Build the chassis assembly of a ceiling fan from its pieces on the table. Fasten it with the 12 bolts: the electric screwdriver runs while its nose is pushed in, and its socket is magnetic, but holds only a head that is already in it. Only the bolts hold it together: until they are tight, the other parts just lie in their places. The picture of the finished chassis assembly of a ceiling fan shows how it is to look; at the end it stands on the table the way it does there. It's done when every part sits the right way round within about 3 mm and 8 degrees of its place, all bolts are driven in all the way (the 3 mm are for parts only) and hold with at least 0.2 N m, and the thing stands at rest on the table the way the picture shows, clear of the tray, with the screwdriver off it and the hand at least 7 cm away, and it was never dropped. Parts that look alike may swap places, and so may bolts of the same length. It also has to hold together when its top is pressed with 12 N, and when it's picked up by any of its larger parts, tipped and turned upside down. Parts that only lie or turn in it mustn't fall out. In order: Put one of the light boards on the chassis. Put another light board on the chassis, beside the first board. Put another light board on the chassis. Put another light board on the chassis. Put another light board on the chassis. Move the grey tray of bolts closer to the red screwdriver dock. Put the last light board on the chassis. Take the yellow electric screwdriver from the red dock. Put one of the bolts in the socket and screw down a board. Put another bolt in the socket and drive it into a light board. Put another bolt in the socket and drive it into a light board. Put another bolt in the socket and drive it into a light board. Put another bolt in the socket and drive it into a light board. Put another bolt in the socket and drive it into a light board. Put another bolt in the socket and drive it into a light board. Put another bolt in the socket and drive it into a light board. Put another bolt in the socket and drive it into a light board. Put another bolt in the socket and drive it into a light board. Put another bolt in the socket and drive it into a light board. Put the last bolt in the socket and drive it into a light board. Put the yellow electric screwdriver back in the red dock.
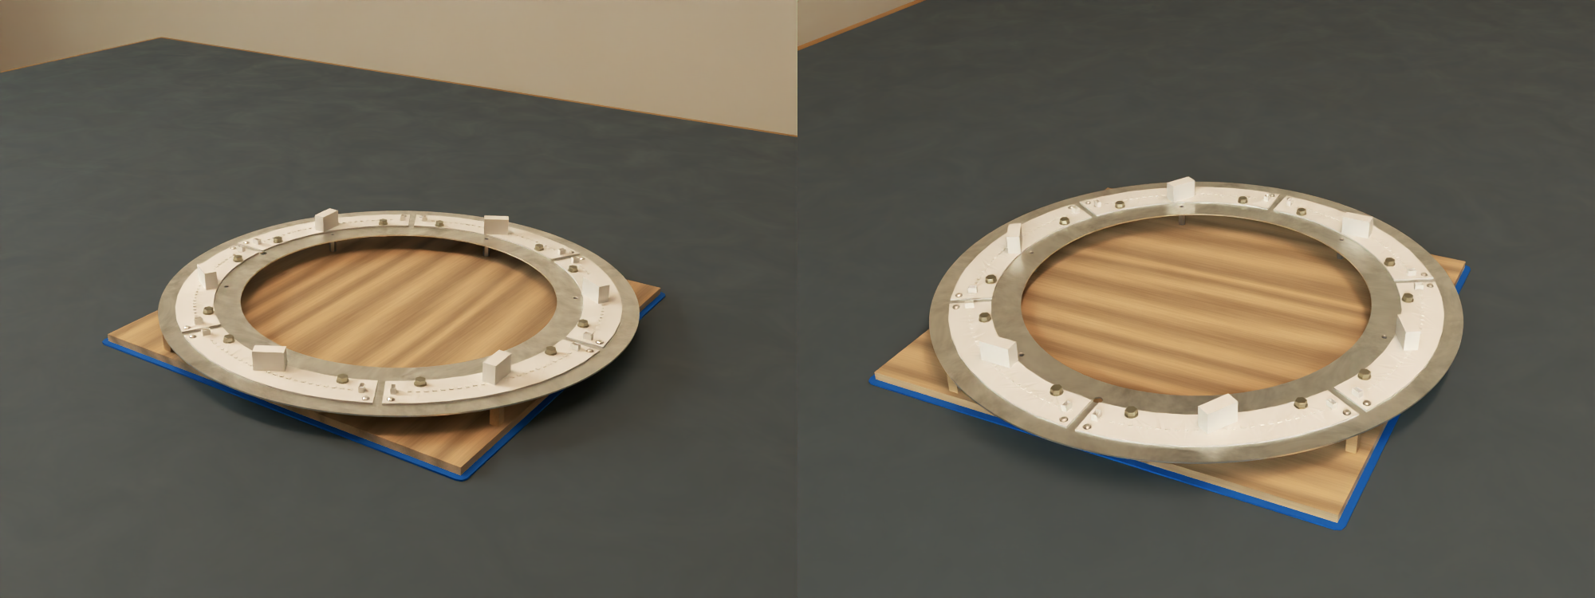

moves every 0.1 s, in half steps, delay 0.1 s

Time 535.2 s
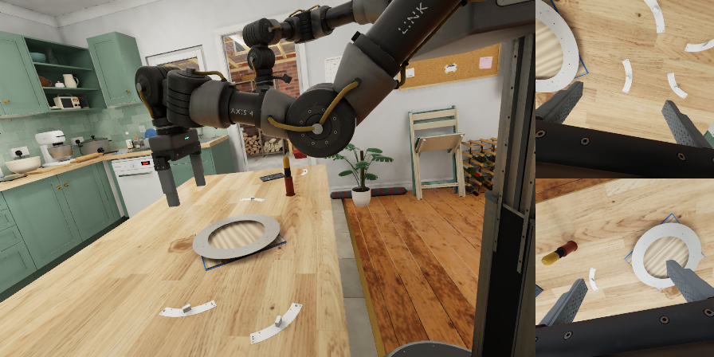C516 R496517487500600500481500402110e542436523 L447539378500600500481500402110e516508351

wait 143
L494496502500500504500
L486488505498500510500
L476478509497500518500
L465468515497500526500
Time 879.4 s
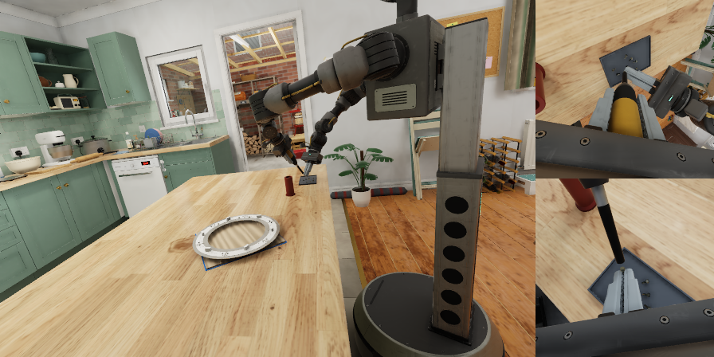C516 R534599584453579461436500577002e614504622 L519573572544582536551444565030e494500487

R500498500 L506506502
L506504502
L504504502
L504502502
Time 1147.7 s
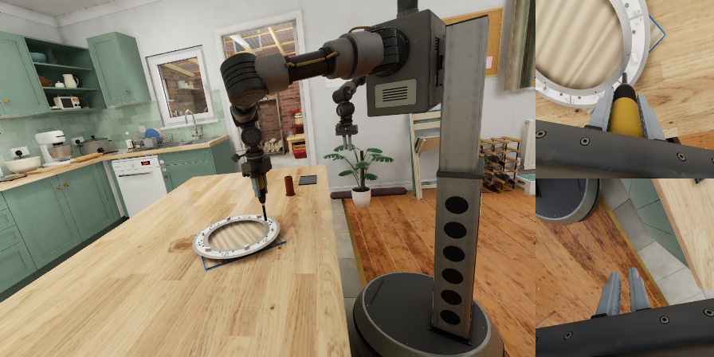C516 R600577608500600500414500550013e644476635 L479578472500600499564501577030e483483419

hold
hold
hold
L500506500
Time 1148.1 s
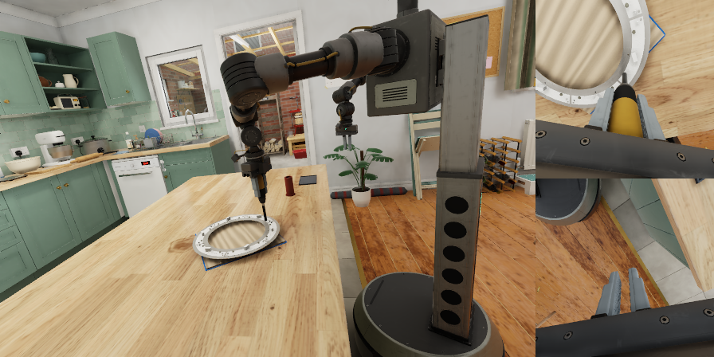C516 R600577608500600500414500550013e644476635 L479578472500600499564501577030e483483419

hold
hold
hold
hold
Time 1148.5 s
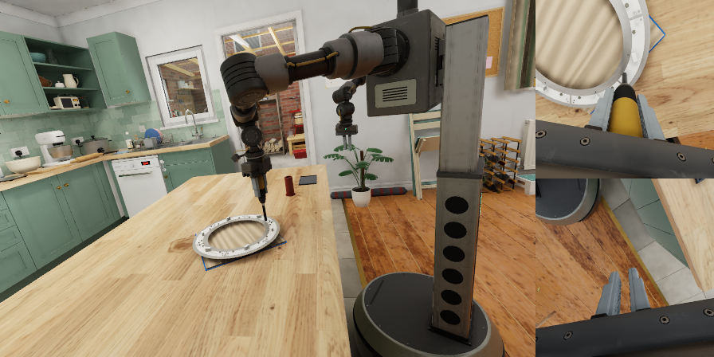C516 R600577608500600500414500550013e644476635 L479578472500600499564501577030e483483418

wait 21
L498504500
L500498500e500492500
L500488502
L502474504
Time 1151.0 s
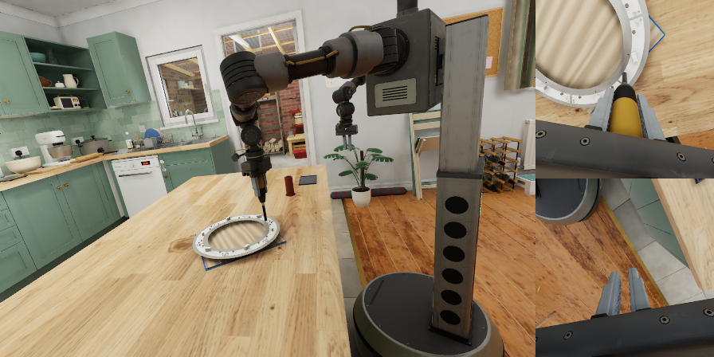C516 R600577608500600500414500550013e644475635 L479577472500600499564501577030e483482418

L509460518
L520458539e491472534
L529462563e485466561
L539468582e487464584
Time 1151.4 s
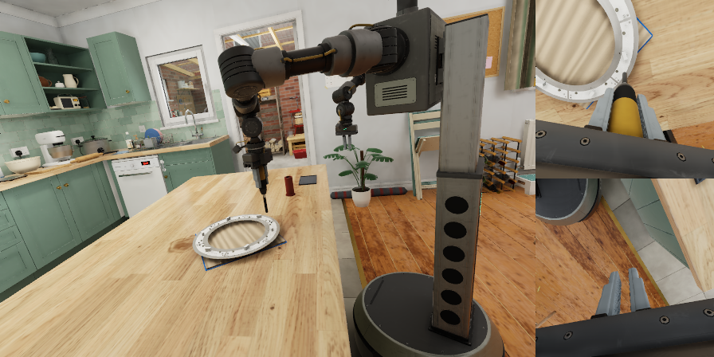C516 R600576607500600500414500550013e644475635 L481569478500600500564500577030e482478421

L542472592500500500500e490464598
L542476596
L546478596
L550478590e508476600
